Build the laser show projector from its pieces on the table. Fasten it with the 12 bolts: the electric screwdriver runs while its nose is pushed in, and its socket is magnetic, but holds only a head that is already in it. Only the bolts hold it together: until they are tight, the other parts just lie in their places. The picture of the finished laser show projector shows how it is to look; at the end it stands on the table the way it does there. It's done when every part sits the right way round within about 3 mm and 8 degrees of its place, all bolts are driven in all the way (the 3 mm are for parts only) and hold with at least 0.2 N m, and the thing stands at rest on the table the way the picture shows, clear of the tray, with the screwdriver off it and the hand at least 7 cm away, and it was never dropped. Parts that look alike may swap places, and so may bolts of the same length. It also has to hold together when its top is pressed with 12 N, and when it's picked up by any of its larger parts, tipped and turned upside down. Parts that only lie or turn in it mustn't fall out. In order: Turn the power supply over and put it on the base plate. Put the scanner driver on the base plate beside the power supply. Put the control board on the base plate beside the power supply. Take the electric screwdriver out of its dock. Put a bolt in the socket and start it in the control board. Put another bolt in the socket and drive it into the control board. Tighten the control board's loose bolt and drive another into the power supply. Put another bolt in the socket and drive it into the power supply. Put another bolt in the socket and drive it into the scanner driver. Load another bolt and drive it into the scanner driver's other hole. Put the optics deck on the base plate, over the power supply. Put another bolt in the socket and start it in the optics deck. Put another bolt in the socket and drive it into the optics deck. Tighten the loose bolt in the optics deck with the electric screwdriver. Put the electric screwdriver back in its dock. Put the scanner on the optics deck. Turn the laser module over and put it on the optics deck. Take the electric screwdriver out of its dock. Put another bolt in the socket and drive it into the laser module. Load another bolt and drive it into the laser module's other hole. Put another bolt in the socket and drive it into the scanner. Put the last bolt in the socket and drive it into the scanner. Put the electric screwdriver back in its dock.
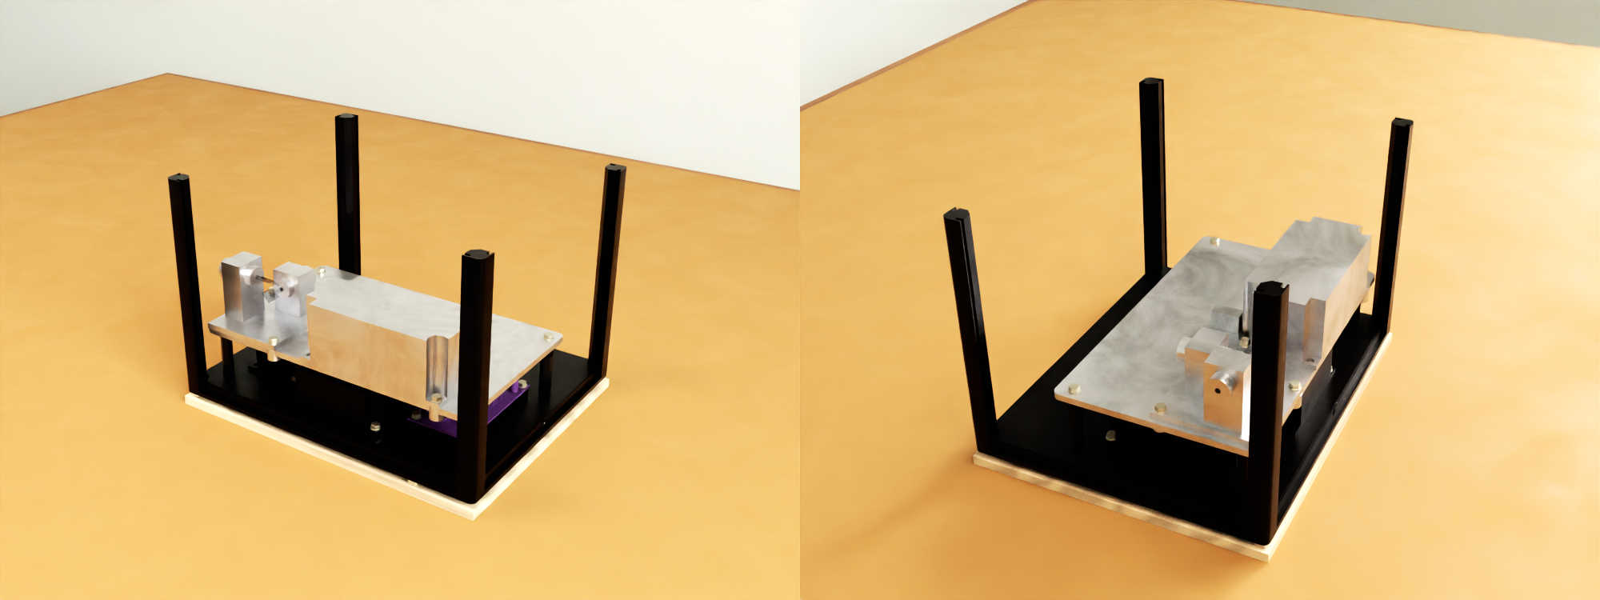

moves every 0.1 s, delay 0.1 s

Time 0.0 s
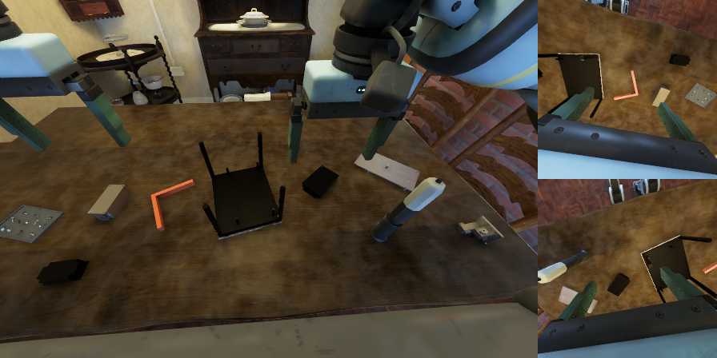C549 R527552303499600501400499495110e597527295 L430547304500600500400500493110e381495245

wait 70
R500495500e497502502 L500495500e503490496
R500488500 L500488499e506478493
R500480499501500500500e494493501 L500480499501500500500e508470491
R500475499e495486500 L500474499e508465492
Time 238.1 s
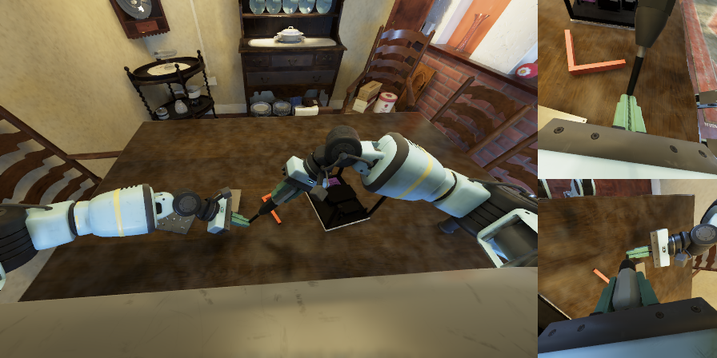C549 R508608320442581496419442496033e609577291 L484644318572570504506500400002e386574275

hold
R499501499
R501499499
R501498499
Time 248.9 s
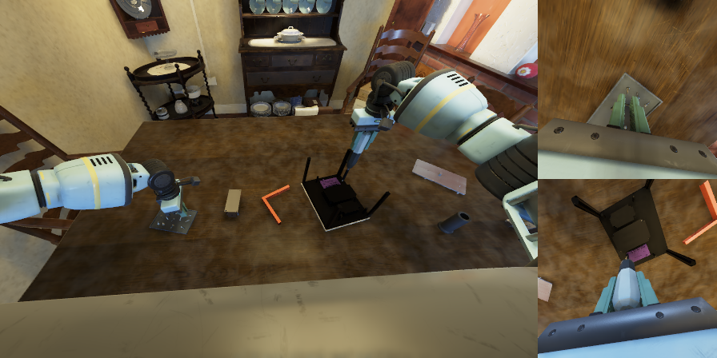C549 R578602368499600500400499494033e608555298 L422652332500600499525499403010e383558278

hold
hold
hold
hold
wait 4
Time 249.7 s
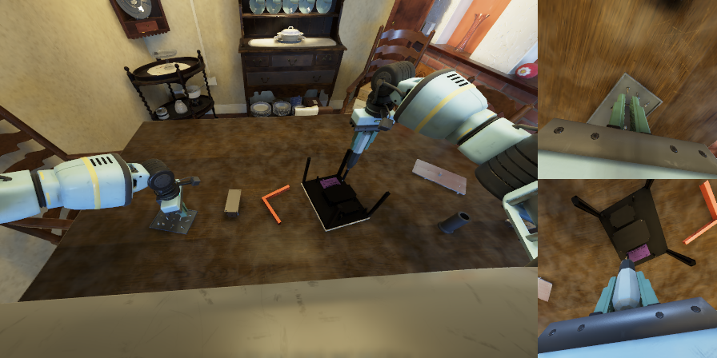C549 R578602368499600500400499494033e608555298 L422652332500600499525499403010e383558278

hold
hold
hold
hold
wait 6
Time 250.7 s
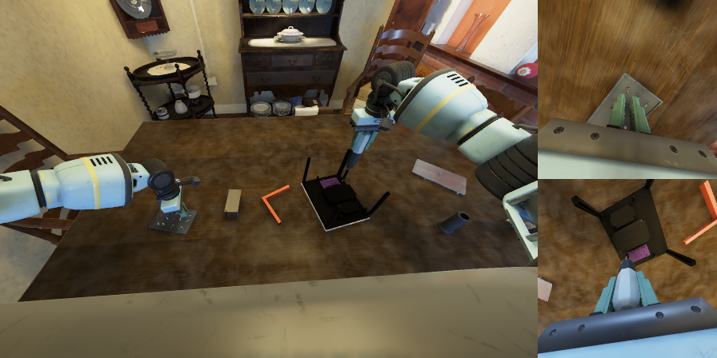C549 R578602368499600500400499494033e608555298 L422652332500600499525499403010e383558278

hold
hold
hold
hold
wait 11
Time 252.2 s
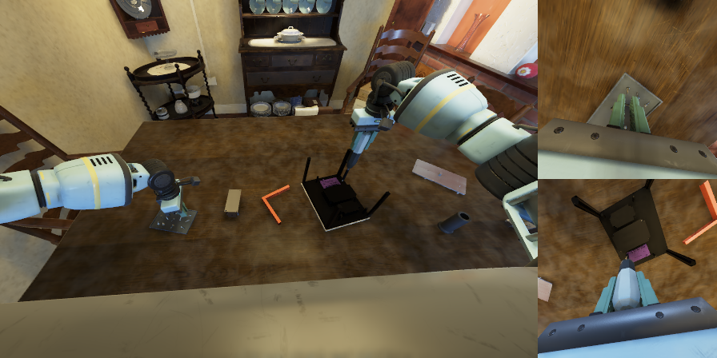C549 R578602368499600500400499494033e608555298 L422652332500600499525499403010e383558278

hold
hold
hold
hold
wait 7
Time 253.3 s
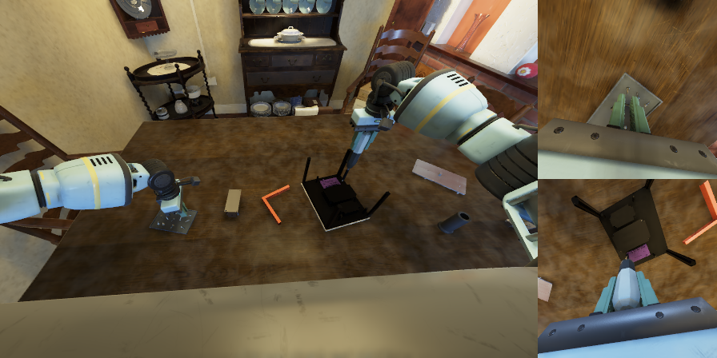C549 R578602368499600500400499494033e608555298 L422652332500600499525499403010e383558278

hold
hold
hold
hold
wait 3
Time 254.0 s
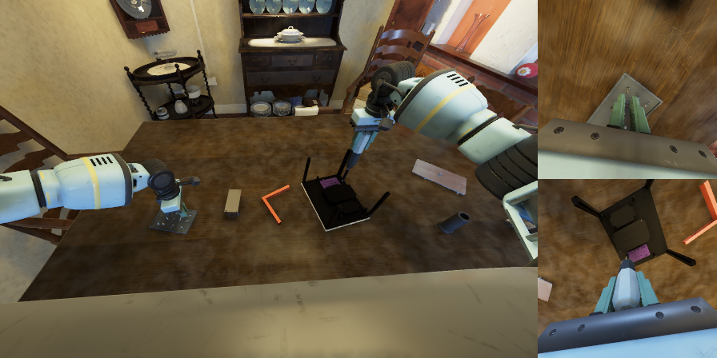C549 R578602368499600500400499494033e608555298 L422652332500600499525499403010e383558278

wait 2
R499500500
R499501500
R499503500
R500504501
R500504501
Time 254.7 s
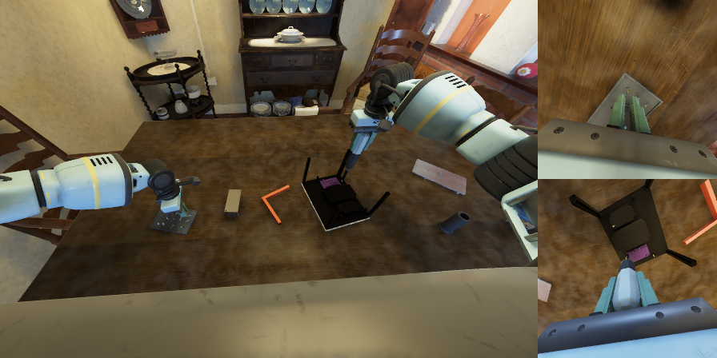C549 R577604368499600500400499494033e608556298 L422652332500600499525499403010e383558278

R500503500
R499503500
R500504501
R500504501
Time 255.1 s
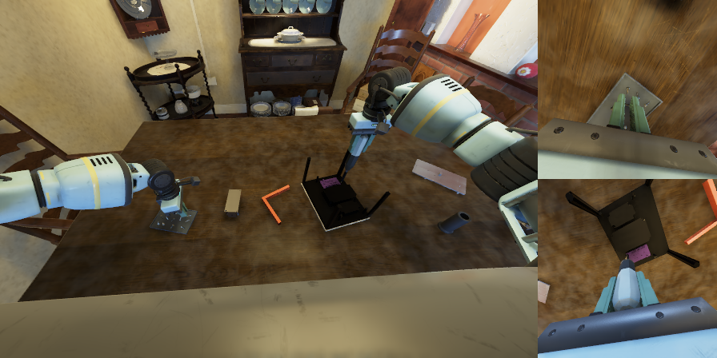C549 R577606369499600500400499494033e607557298 L422652332500600499525499403010e383558278

R500504501
R500504500
R500504500
R500504500
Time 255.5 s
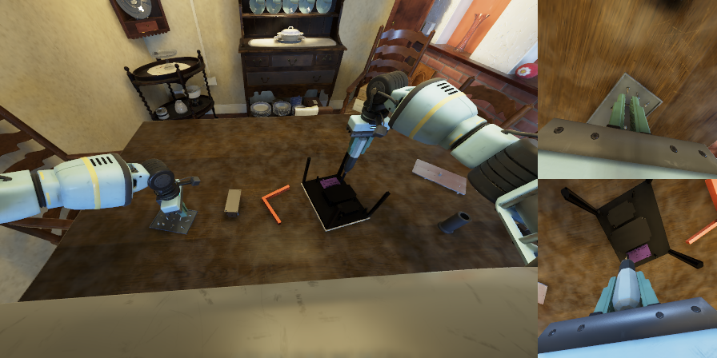C549 R577608369499600500400499494033e607558298 L422652332500600499525499403010e383558278

R500504500
R500499500
R500498500
hold
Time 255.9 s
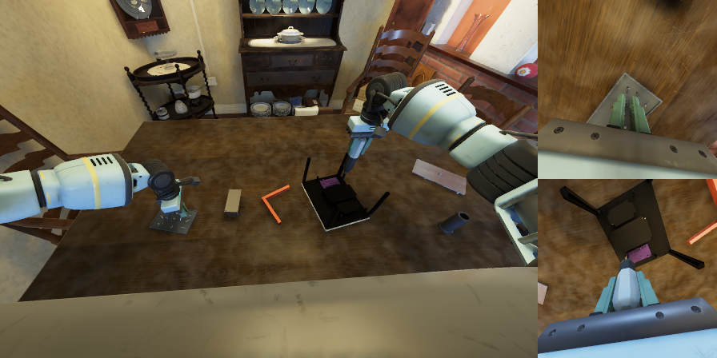C549 R578609369499600500400499494033e607558298 L422652332500600499525499403010e383558278

hold
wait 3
R500498499
R500497499
R499497499
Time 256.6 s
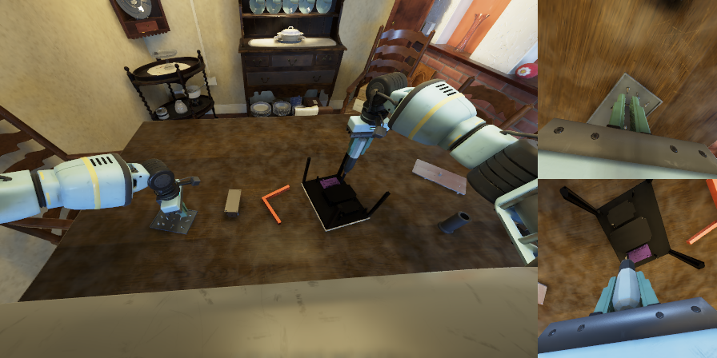C549 R578609369499600500400499494033e607558298 L422652332500600499525499403010e383558278

R499498499
R500500499
R500502499
R500504499
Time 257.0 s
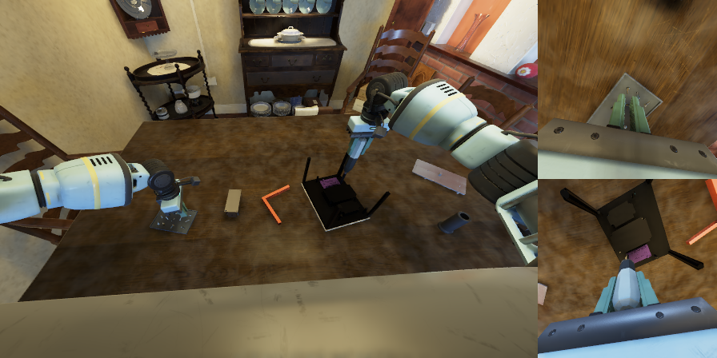C549 R577609369499600500400499494033e607558298 L422652332500600499525499403010e383558278

R500505499
R500504500
R500499500
hold
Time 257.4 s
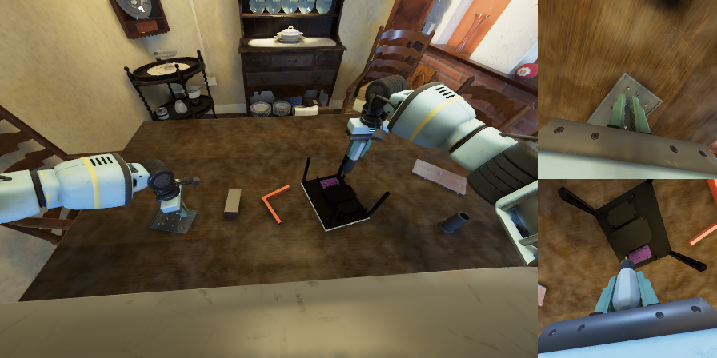C549 R577610368499600500400499494033e607559298 L422652332500600500525499403010e383558278

R500499500
hold
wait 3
R500499501
hold
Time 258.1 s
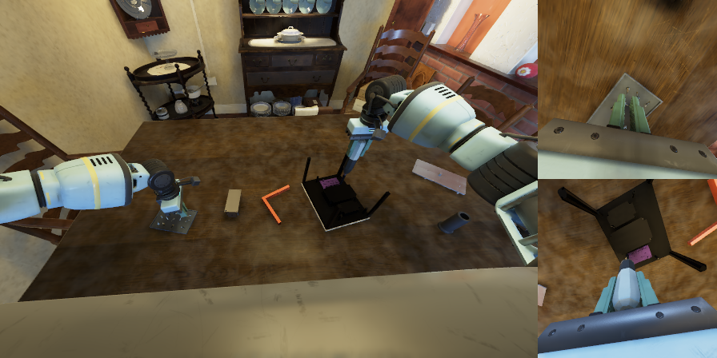C549 R577610368499600500400499494033e607559298 L422652332500600499525499403010e383558278

R500499502
hold
R500500501
hold
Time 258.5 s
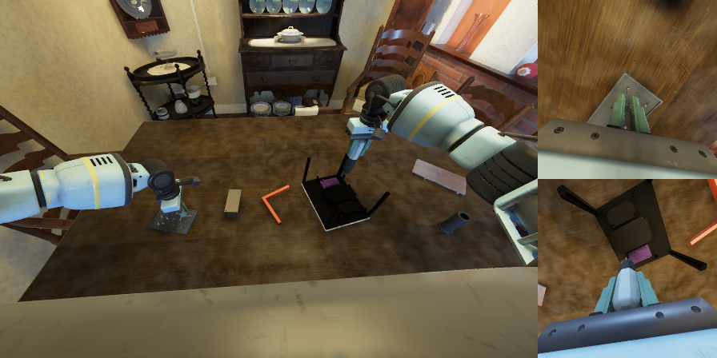C549 R577610369499600500400499494033e607559298 L422652332500600499525499403010e383558278

R499499499
hold
R500500499
R501500499
